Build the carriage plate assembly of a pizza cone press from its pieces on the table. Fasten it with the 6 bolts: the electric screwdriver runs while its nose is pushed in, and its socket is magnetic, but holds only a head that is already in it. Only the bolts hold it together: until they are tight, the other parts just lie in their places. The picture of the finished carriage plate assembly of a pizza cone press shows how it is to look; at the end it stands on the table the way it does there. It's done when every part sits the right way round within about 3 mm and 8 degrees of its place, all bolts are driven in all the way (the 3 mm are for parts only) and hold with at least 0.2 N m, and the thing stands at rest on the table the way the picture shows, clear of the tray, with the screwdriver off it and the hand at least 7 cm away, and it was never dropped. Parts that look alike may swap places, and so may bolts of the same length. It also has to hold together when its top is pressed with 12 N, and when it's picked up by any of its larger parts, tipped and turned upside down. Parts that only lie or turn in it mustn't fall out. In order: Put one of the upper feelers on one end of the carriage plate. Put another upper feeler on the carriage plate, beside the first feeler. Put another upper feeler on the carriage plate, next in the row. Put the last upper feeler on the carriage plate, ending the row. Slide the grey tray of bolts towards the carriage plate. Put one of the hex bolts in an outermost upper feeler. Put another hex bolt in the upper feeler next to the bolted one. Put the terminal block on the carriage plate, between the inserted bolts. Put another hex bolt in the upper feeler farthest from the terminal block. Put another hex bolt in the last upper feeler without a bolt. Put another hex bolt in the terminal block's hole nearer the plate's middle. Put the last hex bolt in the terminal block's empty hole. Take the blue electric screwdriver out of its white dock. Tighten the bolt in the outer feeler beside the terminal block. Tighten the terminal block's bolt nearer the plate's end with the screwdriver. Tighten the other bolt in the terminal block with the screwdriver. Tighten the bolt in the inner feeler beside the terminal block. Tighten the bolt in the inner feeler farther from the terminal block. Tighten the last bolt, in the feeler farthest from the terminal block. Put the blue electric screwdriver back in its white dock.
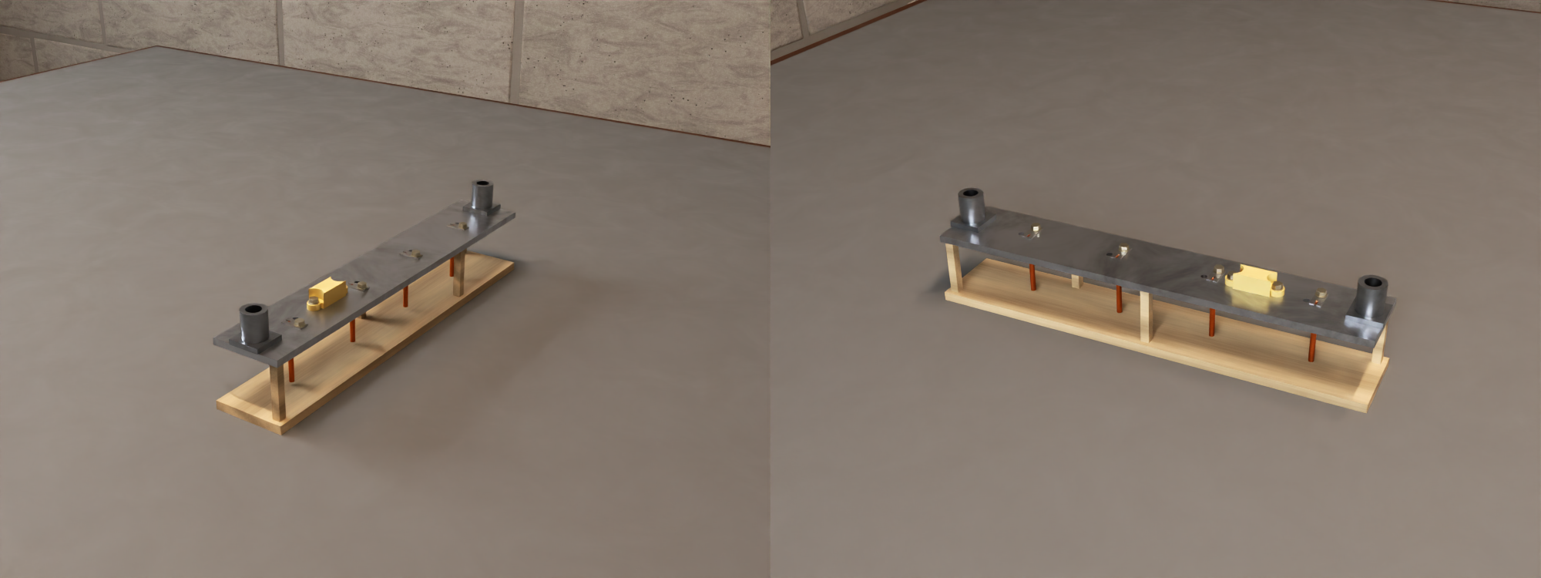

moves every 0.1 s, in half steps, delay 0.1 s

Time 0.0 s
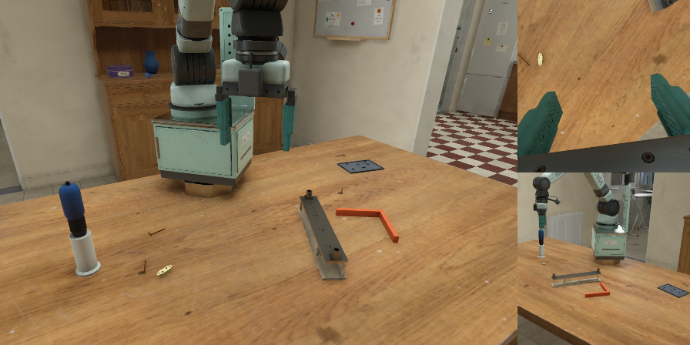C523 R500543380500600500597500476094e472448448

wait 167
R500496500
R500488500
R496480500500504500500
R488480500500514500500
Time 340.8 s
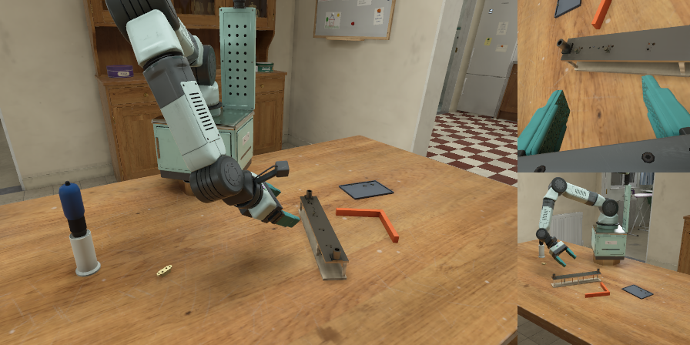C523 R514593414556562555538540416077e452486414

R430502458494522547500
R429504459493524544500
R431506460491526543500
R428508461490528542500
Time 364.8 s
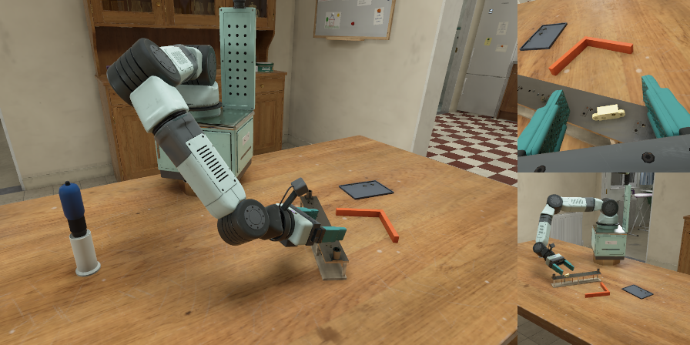C523 R542597407577542549553500415077e451512408

R502494501468500548500
R502496501468500548500
R502496501469500549500
R503496499469500549500
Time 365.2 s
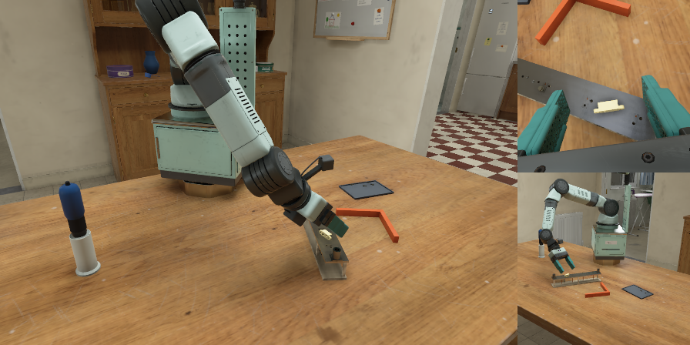C523 R542596407556575535553500415077e468488415

R504498500468500551500
R503500502469500549500
R502500501471500546500
R502498501473498542500
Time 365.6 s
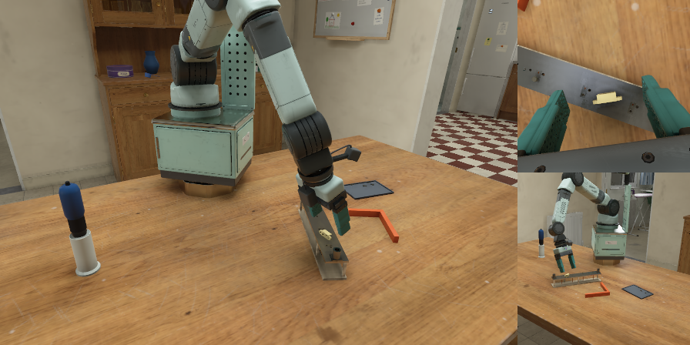C523 R543596407525595516553500415077e494474431

R502500501476498537500
R502502501480500530500
R502506501485500522500
R502510501491500516500
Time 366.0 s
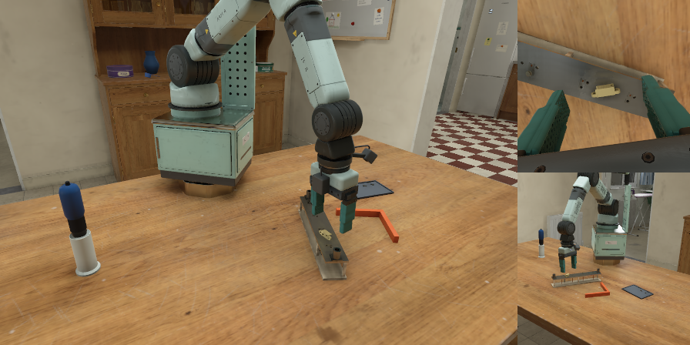C523 R543596407503600502554500416077e510473446

R500510500
hold
R497504501
hold
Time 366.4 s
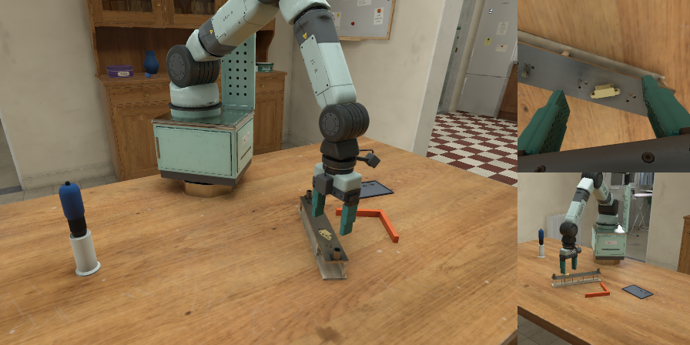C523 R543598407500600500553500415077e513475447

hold
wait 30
R500500500498500499467
R500504500
R501506498500500500500
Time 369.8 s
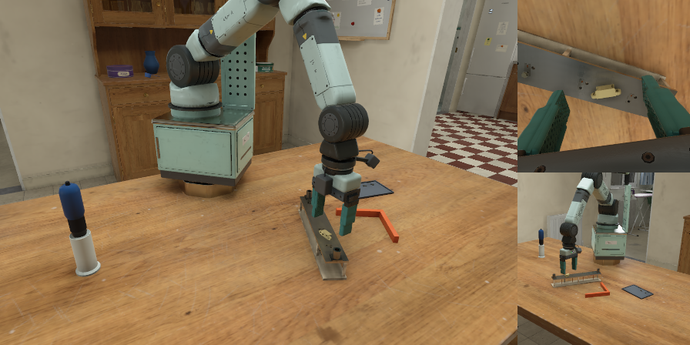C523 R543598407500600500553500415067e513475447

R500510500
R500512500
R500512500500502500500
R499510497
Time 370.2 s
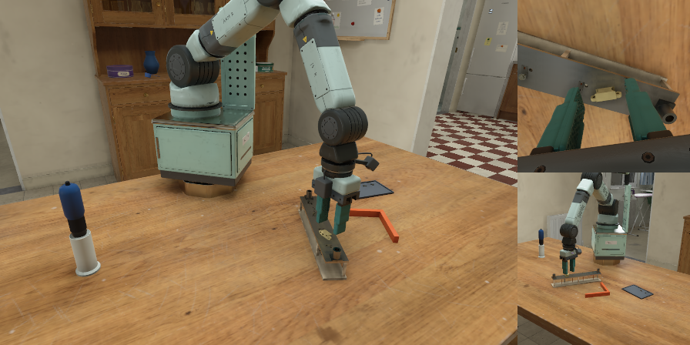C523 R543600407500600500553500415044e514477447

R498510499
R500512500
R500512500
R500512500
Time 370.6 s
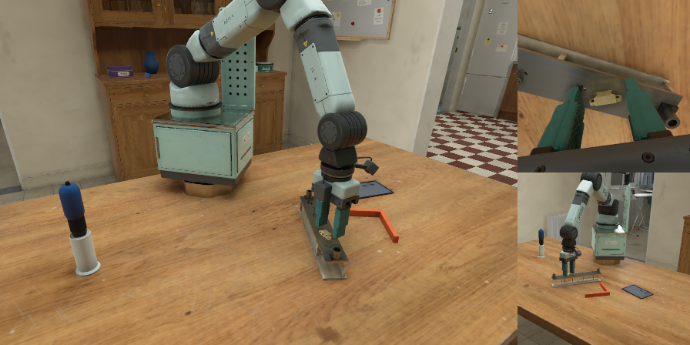C523 R543603407500600500553500415044e514478446

R500510500
R500508500
R500506500
R500504500
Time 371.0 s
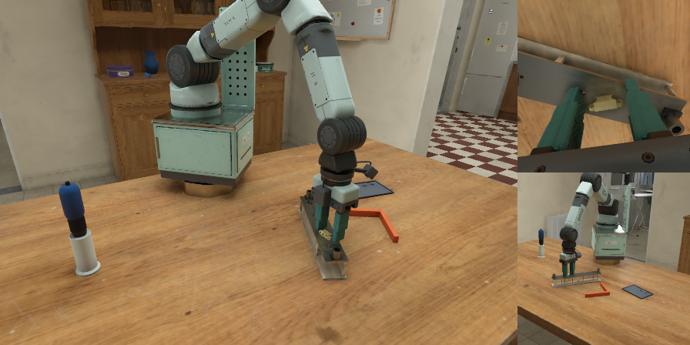C523 R543605407500600500553500415044e515479445

hold
R500500500500500500460
R500500500500500500460
R500500500500500500460
hold
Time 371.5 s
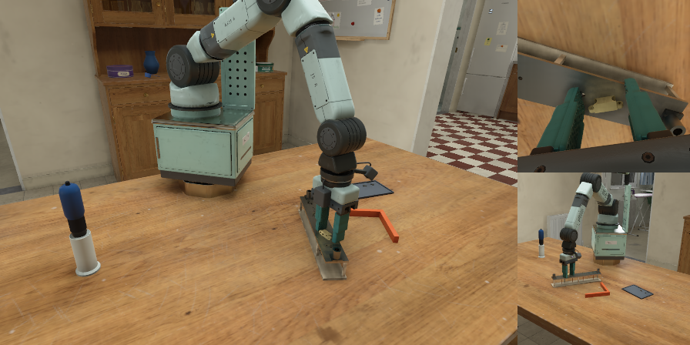C523 R543605407500600500553500415037e515480445

R500500500500500500490
R500500500500500500490
R500500500500500500490
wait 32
R500496500
R500492500
R500486500501500498500
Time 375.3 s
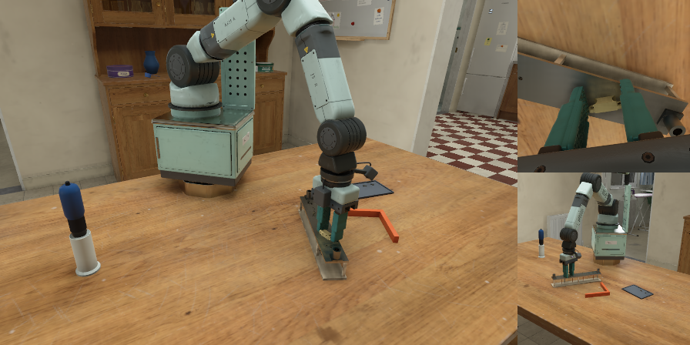C523 R543604407500600500553500415035e515479445

R500484500505500491500
R500486500514500480500
R499490502522500466500
R499490502528500456500
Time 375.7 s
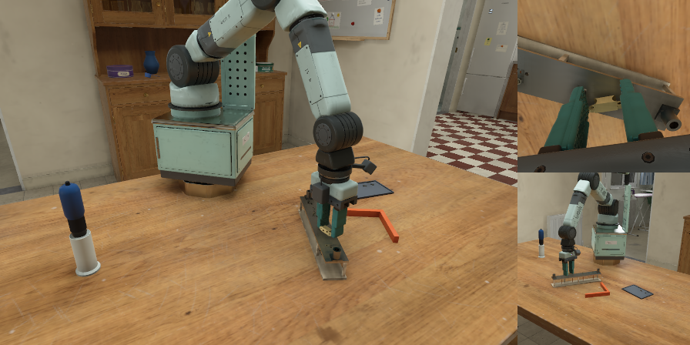C523 R543602407510599506553500415035e504476437

R500490500531500451500
R501492498533500450500
R501492498532500449500
R501492498532500449500
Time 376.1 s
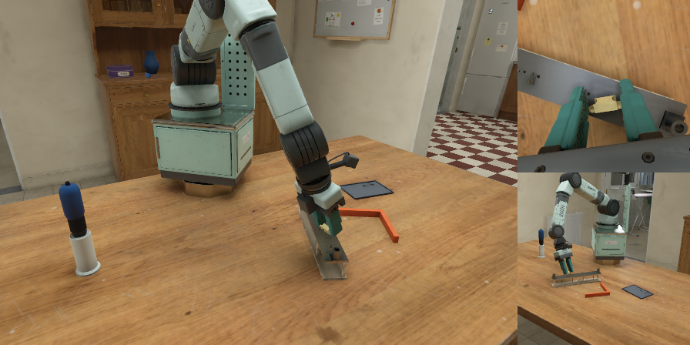C523 R543600407542586527553501415035e476485418

R498494499533500447500
R498494499534500445500
R499496497533500447500
R498498496530500452500
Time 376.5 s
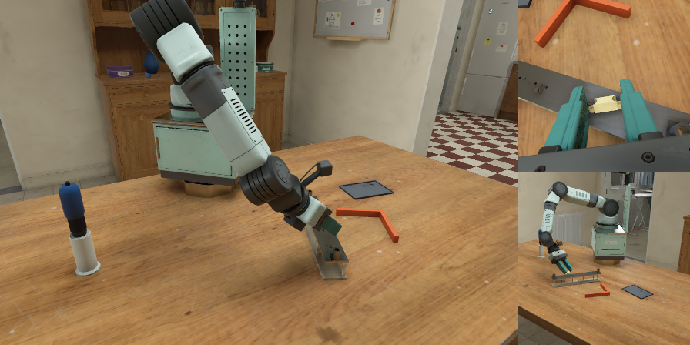C523 R543598407570556544553500415035e454507408

R497500498528500456500
R498500499524500463500
R497502501520500470500
R497506501515500478500
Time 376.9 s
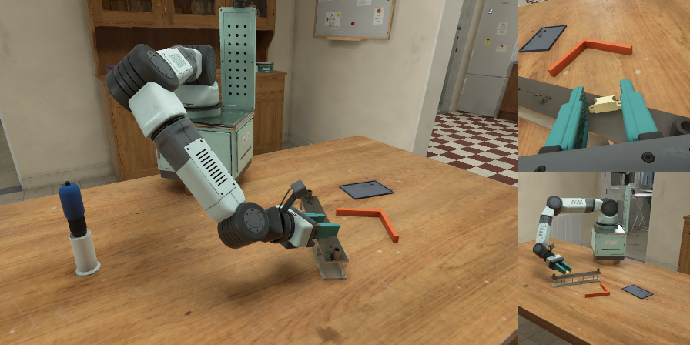C523 R542598406582524551553500415035e446527407

R499510502510500487500
R500510500504500493500
R501508498
hold
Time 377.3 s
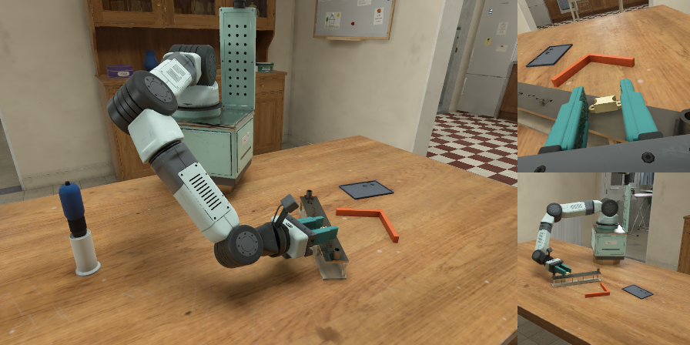C523 R542600406584514552553500415035e446533408

hold
hold
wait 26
R499504502
R499508502
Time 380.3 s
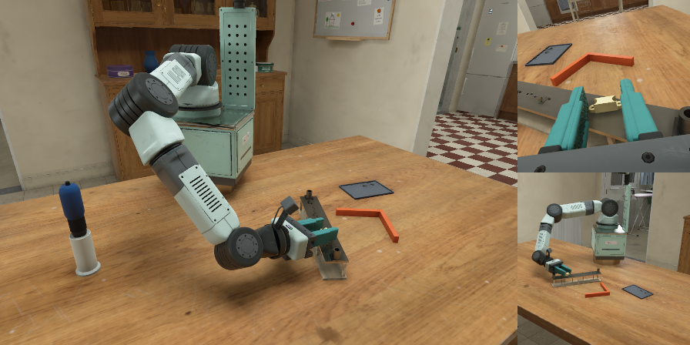C523 R542600406584514552553500415035e446533408

R500508500
R500506500
R500504500
hold
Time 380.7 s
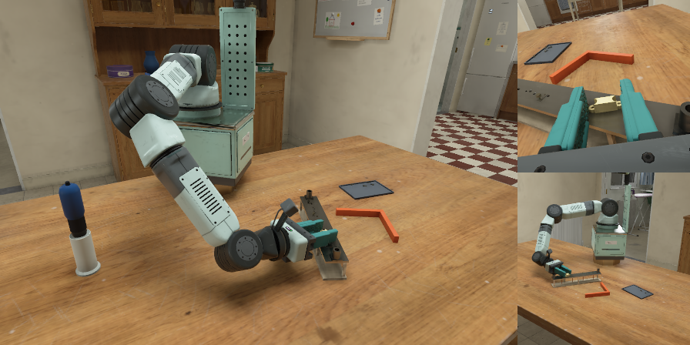C523 R542602406584514552553500415035e446535408

R500502500
R500504500
R500500500
hold
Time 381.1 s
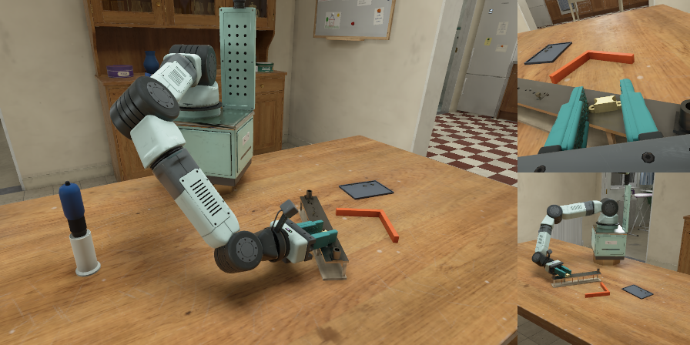C523 R542602406584513552553500415035e446535408

hold
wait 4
R500500500500500500514
R500500500500500500508
hold
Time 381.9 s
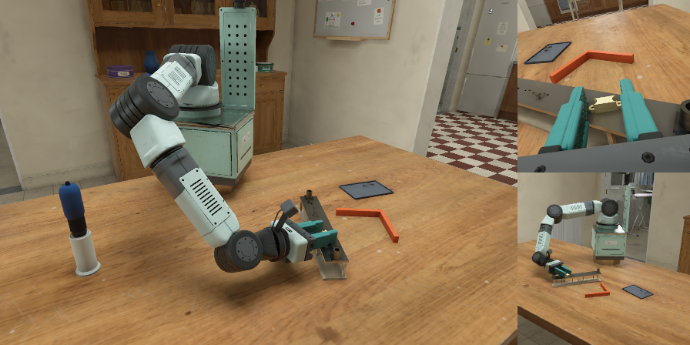C523 R542602406584514552553500415046e446535408

hold
hold
hold
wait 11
R500496500
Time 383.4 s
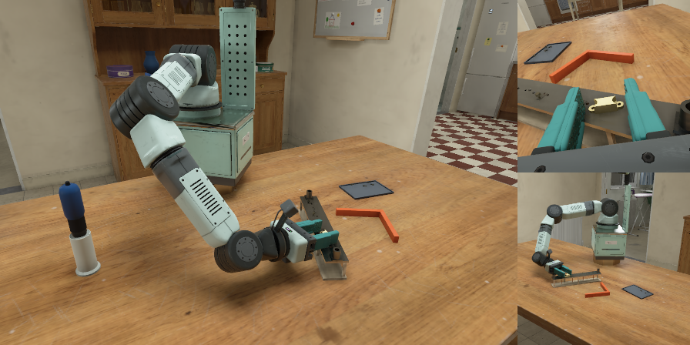C523 R542602406584514552553500415043e446535408

R500492500500500500510
R500488500496496502500
R500486500493492505500
R500486500484484512500
